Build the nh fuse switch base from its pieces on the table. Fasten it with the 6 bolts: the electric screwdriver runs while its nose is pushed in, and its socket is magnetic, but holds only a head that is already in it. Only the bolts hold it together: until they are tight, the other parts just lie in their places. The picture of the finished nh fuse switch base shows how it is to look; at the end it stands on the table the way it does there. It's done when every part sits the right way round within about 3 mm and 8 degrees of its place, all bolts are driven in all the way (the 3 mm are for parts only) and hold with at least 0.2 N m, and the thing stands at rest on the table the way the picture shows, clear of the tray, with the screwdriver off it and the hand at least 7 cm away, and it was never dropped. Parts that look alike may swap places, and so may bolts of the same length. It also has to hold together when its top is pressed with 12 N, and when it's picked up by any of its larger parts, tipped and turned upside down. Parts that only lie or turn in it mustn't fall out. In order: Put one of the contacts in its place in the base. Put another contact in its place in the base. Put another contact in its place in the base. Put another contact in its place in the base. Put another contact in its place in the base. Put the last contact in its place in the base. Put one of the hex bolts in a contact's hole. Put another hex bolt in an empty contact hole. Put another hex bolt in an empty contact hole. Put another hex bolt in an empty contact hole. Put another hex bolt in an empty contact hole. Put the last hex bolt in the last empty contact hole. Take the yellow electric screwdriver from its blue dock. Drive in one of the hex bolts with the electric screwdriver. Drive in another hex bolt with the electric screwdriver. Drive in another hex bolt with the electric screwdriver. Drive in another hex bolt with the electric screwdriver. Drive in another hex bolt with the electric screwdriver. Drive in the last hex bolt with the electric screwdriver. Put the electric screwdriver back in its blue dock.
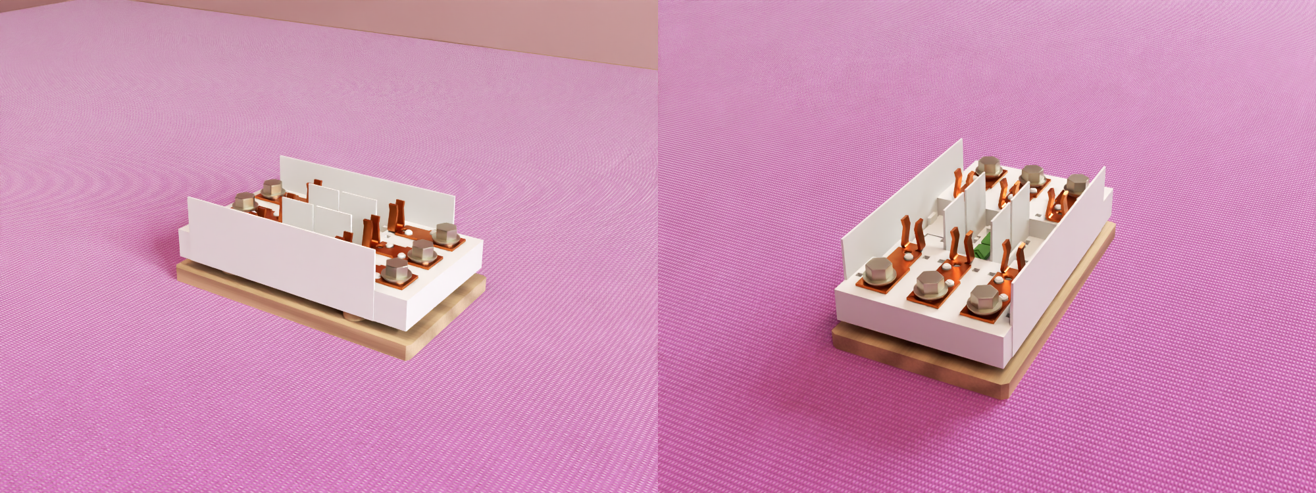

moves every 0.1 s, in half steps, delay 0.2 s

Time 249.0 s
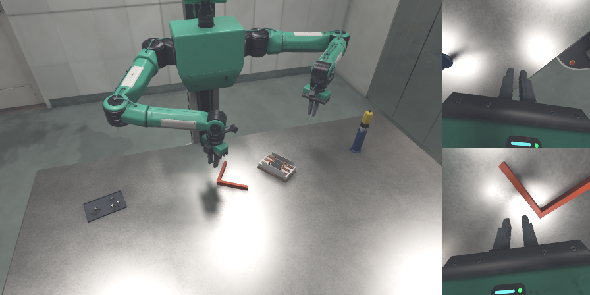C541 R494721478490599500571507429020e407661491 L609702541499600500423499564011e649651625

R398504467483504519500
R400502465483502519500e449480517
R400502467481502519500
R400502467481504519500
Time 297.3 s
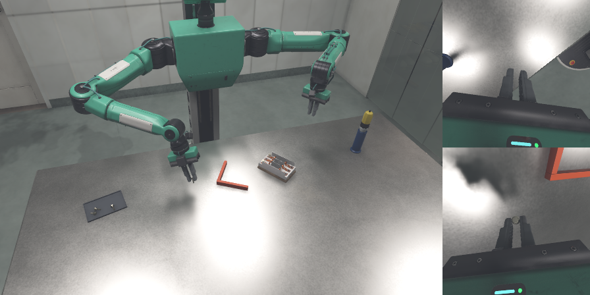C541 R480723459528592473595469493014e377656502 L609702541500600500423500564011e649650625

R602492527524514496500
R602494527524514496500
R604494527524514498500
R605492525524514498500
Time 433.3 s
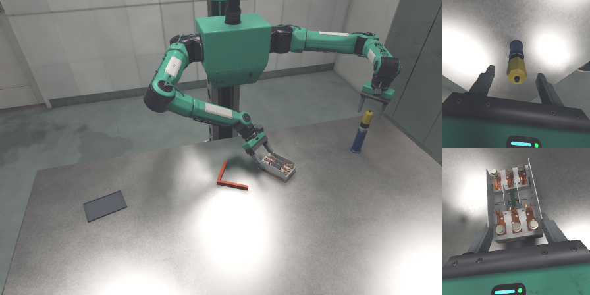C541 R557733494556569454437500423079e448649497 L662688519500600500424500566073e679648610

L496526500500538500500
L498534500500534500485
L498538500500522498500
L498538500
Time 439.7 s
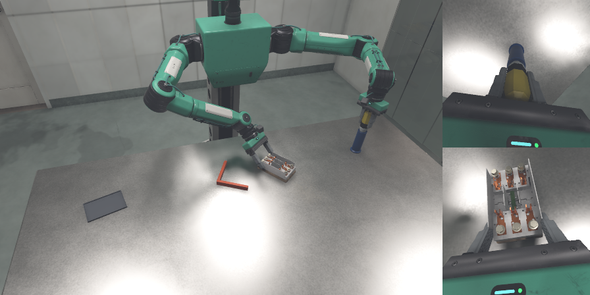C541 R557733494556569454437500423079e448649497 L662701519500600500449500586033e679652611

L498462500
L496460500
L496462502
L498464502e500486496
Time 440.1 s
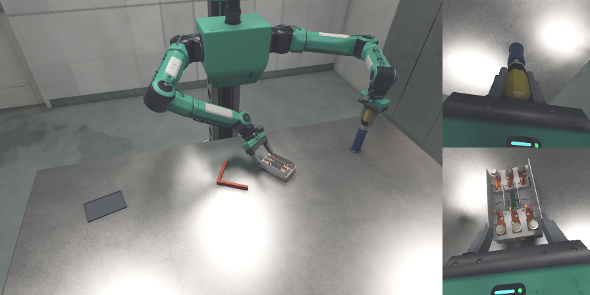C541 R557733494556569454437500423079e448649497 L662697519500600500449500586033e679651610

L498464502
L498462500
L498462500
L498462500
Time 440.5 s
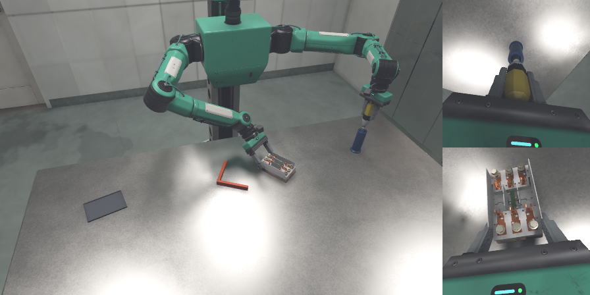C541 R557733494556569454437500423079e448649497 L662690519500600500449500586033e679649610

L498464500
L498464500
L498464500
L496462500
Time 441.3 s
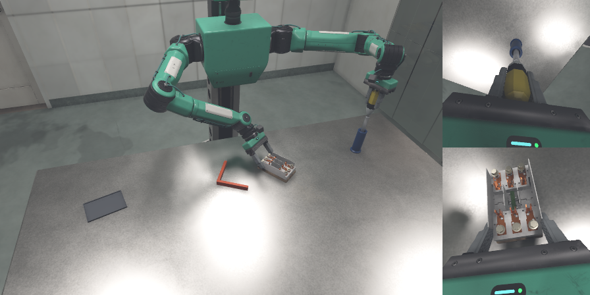C541 R557733494556569454437500423079e448649497 L662674519500600500449500586033e678645607

L498462502
L498462502
L494464500e497484490
L476466494
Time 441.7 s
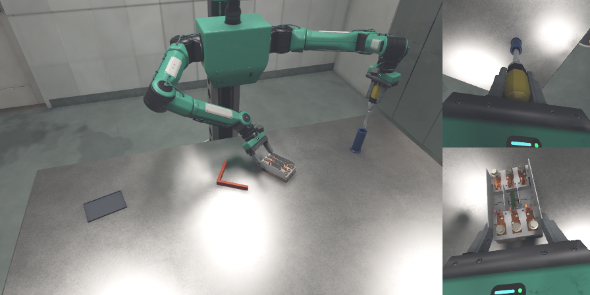C541 R557733494556569454437500423079e448649497 L662668519500600500449500586033e678643606

L452474491e493476480
L421490487e492476473
L399504483
L387514483
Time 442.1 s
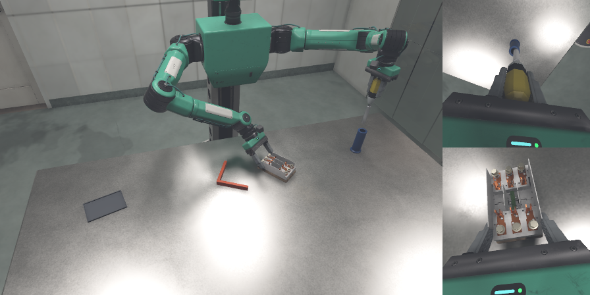C541 R557733494556569454437500423079e448649497 L655662518500600500449500586033e677638602

L387520483
L389518481e480498445
L389518479500500502500
L391516479
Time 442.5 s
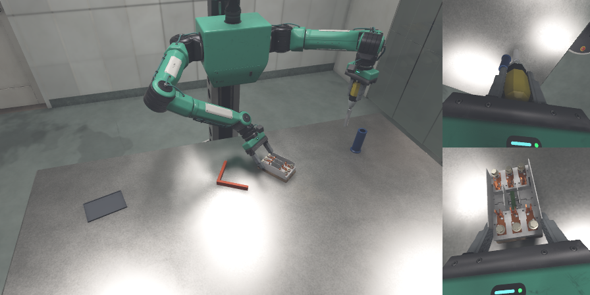C541 R557733494556569454437500423079e448649497 L636665515500600500449500586033e674638594

L391518481e466498434
L391518481
L389518481
L389516479
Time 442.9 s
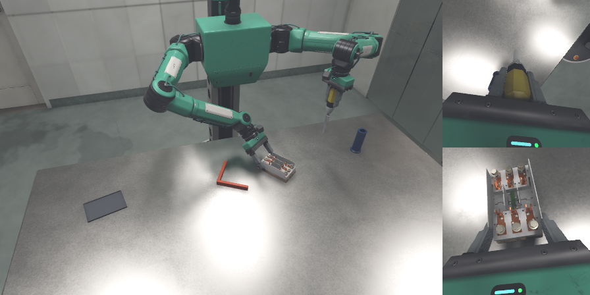C541 R557733494556569454437500423079e448650497 L610670510500600500449500586033e666638578

L391518481e449498429
L391518481
L393516481
L393518481
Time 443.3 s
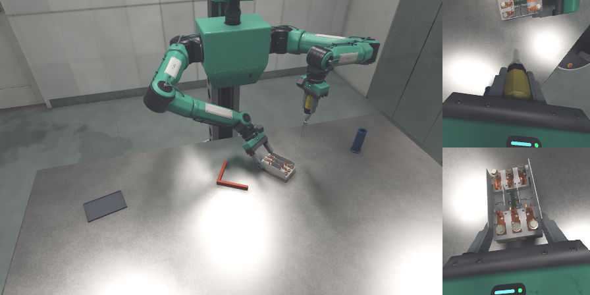C541 R557733494556569454437500423079e448650497 L590674506500600500449500586033e658638566

L397522481e434502438
L411534484
L431542487
L462542496
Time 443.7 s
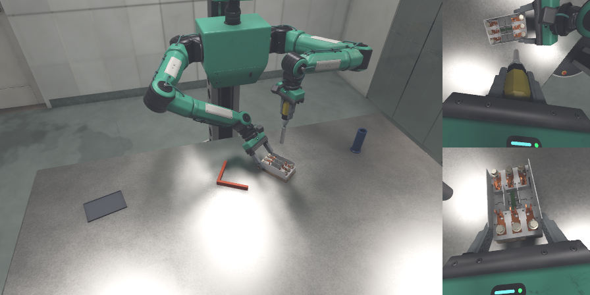C541 R557733494556569454437500423079e448649497 L565679501500600500449500586033e642638549

L488528499
L500514502
hold
hold
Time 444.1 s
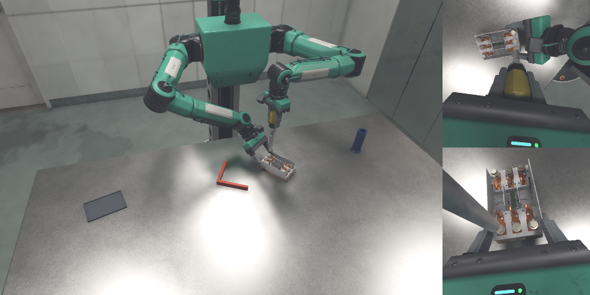C541 R557733493556569454437500423079e448649497 L558687500500600500449500586033e638642546

hold
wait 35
L502502500
L504508500500500502500
L504514500
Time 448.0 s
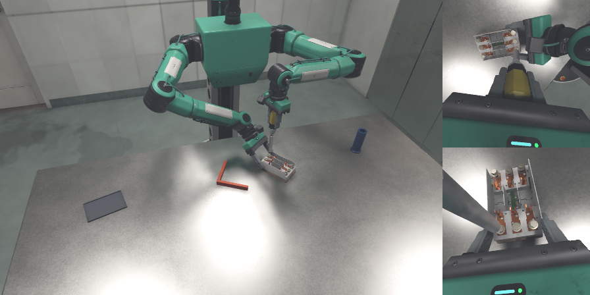C541 R557733493557568454437500423079e448649497 L558687500500600500449500586033e639642547

L502516500
L500516502
L498516502
L500514500
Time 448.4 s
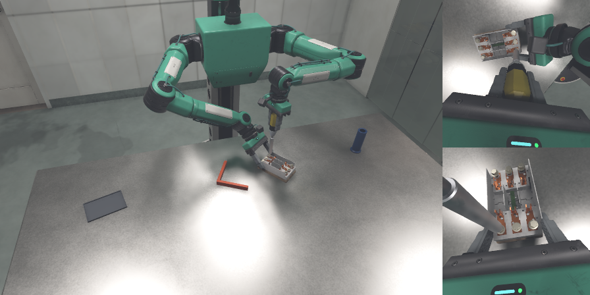C541 R557733493557568454437500423079e448649497 L559691500499600500449499586033e639645547

L500514500
L502508500
hold
L500506502
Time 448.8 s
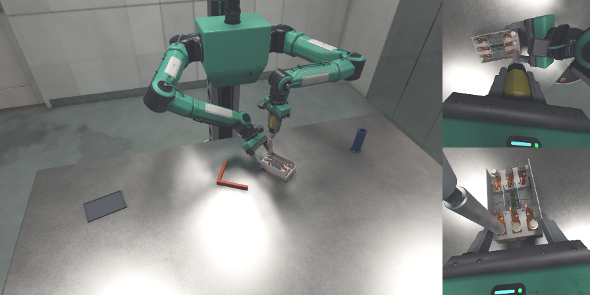C541 R557733493557568454437500423079e448649497 L559692500498600500449499586033e640646547

hold
L500506502
hold
L500508502
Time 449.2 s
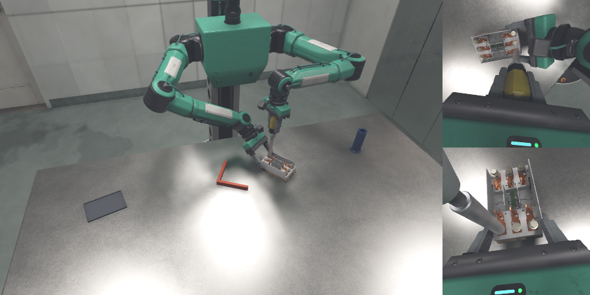C541 R557733493557568454437500422079e448650497 L559693500499600500449500586033e639646547

hold
L500508500
hold
hold
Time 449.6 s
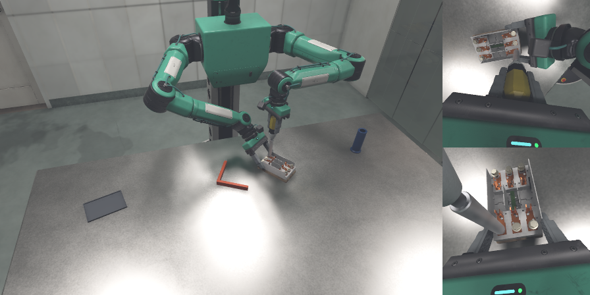C541 R557733493557568454437500422079e448650497 L559693500499600500449500586033e639646547

L500508502
hold
L500508502
hold
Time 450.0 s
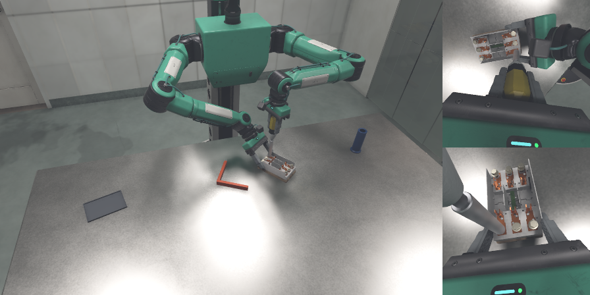C541 R557733493557568454437500422079e448650497 L559694500499600500449500586033e639646547

L500508500
hold
L500508502
L500508502
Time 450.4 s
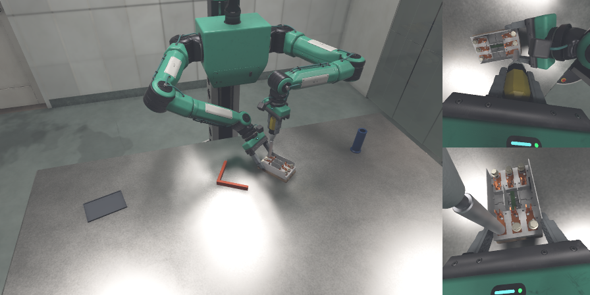C541 R557733493557568454437500422079e448650497 L559694500499600500449500586033e639646547

hold
L500508500
hold
L500510502
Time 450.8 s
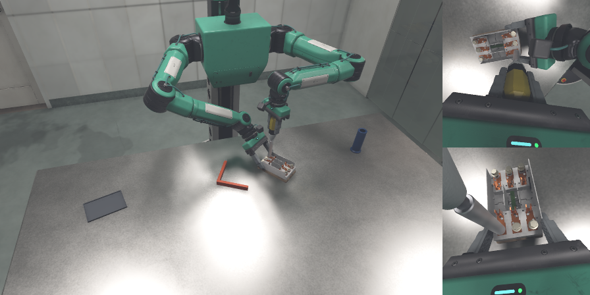C541 R557733493557568454437500422079e448650497 L559694500499600500449500586033e639647547

hold
hold
hold
L500508500
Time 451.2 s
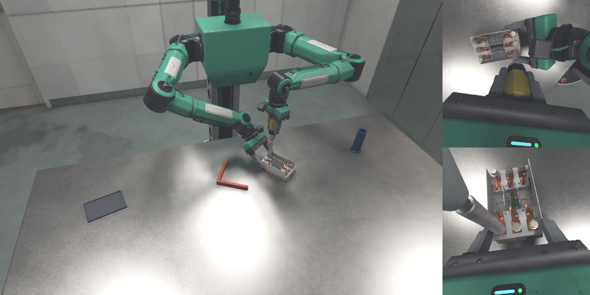C541 R557733493557568454437500422079e448650497 L559695500499600500449500586033e639647547

hold
L500508502
L500508502
hold
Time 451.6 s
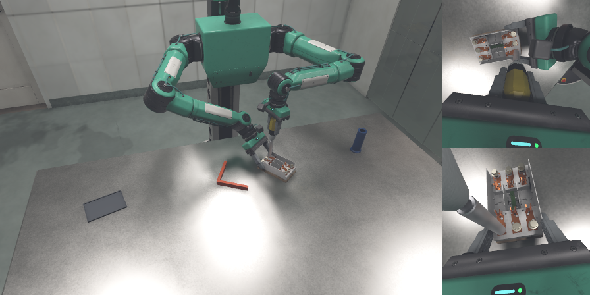C541 R557733493557568454437500422079e448650497 L559695500499600500449500586033e639647547

hold
hold
L502508500
hold
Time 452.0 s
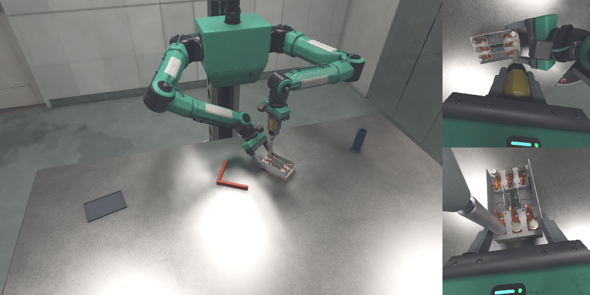C541 R557733493557568454437500423079e448650497 L559695500499600500449500586033e639647547

hold
L500508502
hold
hold
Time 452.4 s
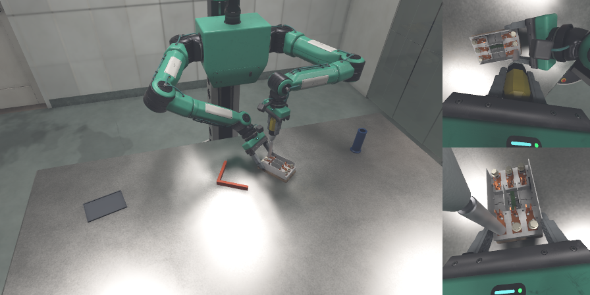C541 R557733493557568454437500423079e448650497 L559695500498600500449499586033e640647547

Le468664498
L500504500
L504504500e484594503
L504494500e506504504
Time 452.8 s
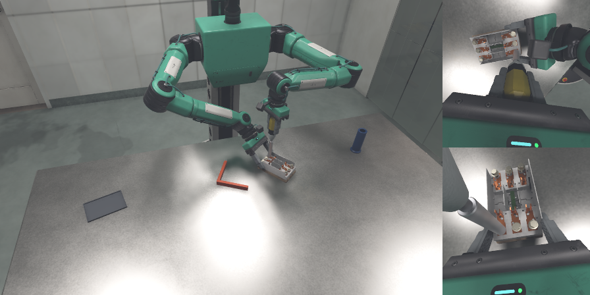C541 R557733493557568454437500423079e448649497 L558695500500600499449500586033e636664546

L500488502e508474501
L500484502e506470498
L500476502e504466496
L498472502e502466496
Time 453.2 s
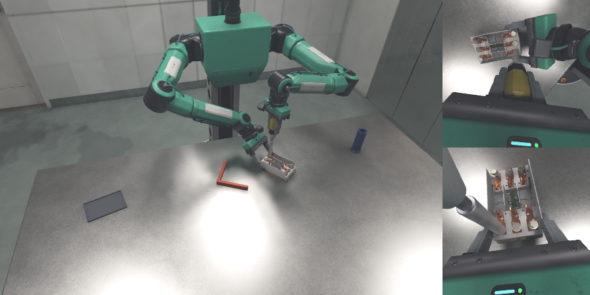C541 R557733493557568454437500423079e448649497 L559694500499600500449499586033e636663546

L496472498e498468496
L491476489e493464491
L483486479e485458485
L479494477e481466485
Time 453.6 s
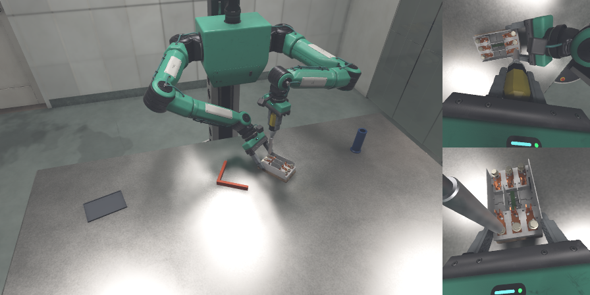C541 R557733493557568454437500423079e448649497 L558689500499600500449499586033e637656546

L483502483
L491504491
hold
hold
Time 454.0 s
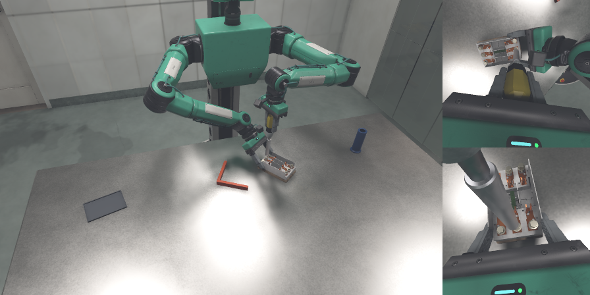C541 R557733493557568454437500423079e448650497 L555689496499600500449499586033e634650543

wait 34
L500502502500500498500
L500506502
L498510500
L500510500
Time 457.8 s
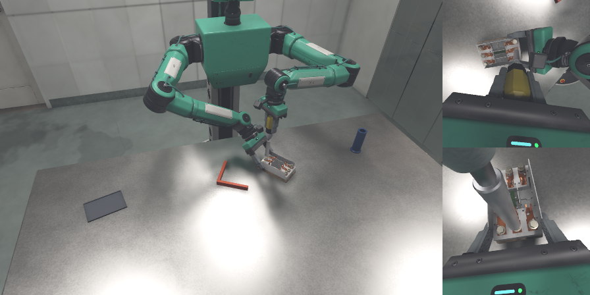C541 R557733493557568454437500422079e448650497 L555690495499600500449500586033e633651543

L500510502
L500510502
L500510502500500500500
hold
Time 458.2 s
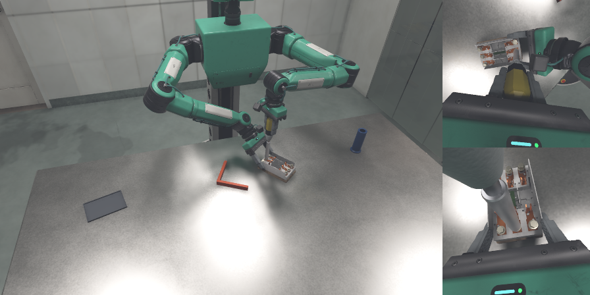C541 R557733493557568454437500422079e448650497 L555692495500600499449500586033e633652543

L500506500
hold
L500508500
L500504502
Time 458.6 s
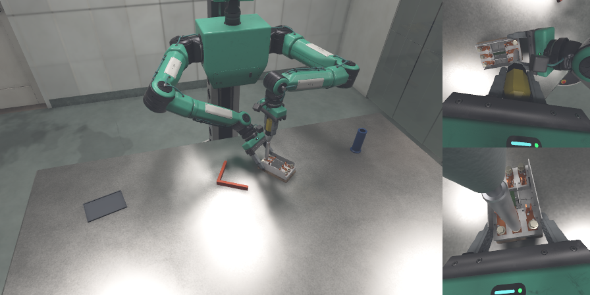C541 R557733493557568454437500422079e448650497 L555693495500600500449500586033e633652543

L500506502
L500506502
hold
L500508500
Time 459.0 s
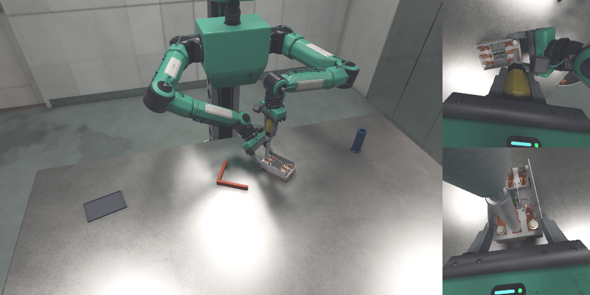C541 R557733493557568454437500422079e448650497 L555693495500600499449500586033e633653543

hold
L500508502
hold
L500508502
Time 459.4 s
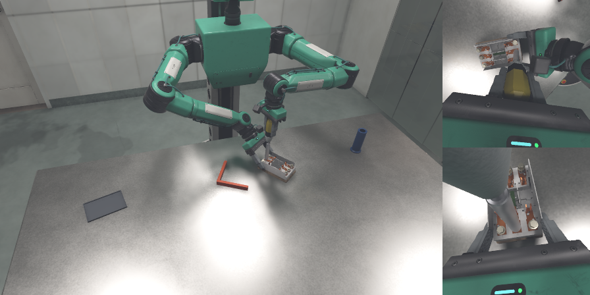C541 R557733493557568454437500422079e448650497 L555693495500600500449500586033e633653543

L500508500
L500508500
hold
L500508502
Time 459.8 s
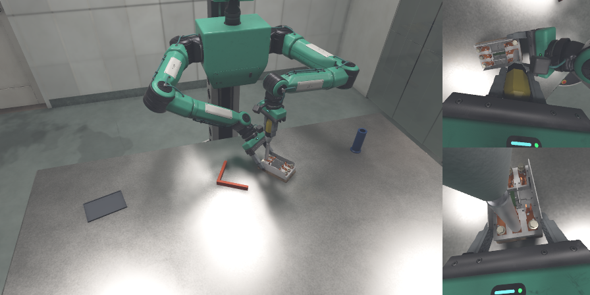C541 R557733493557568454437500422079e448650497 L555694495500600499449500586033e633653543

hold
L500508502
L500508500
L500508500
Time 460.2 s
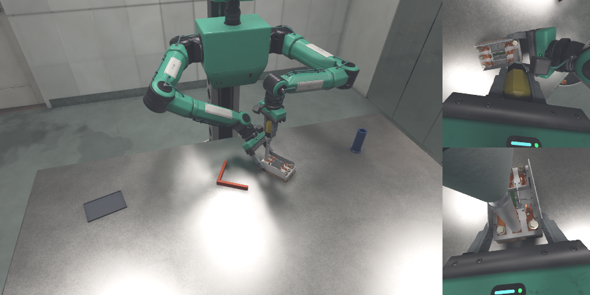C541 R557733493557568454437500422079e448650497 L555694495500600499449500586033e633653543

L500508500
L500508502
L500508502
hold
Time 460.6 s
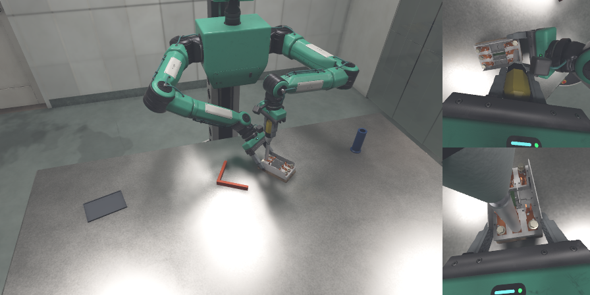C541 R557733493557568454437500422079e448650497 L555694495500600500449500586033e633653543

L500508500
L500510500
hold
hold
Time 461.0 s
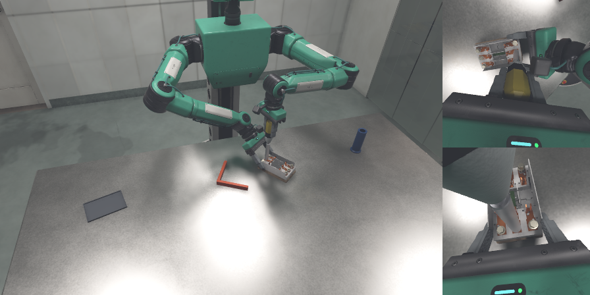C541 R557733493557568454437500422079e448650497 L555695495500600500449500586033e633654543

L500506502
hold
hold
L500508500
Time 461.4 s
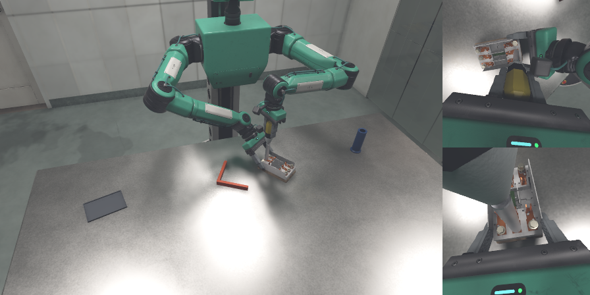C541 R557733493557568454437500422079e448650497 L555695495500600499449500586033e633654543

hold
hold
hold
hold
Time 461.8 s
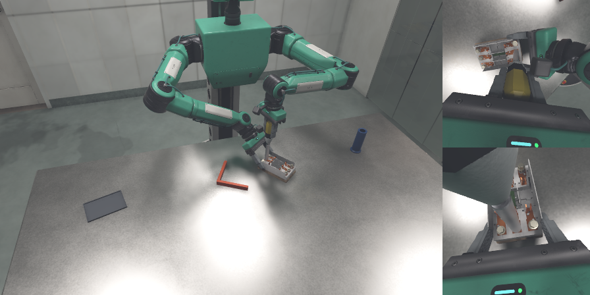C541 R557733493557568454437500423079e448650497 L555695495500600500449500586033e633654543

Le466636500
L500506502
L502506502e486562503
L502496500e506490502
L500490502e508476501
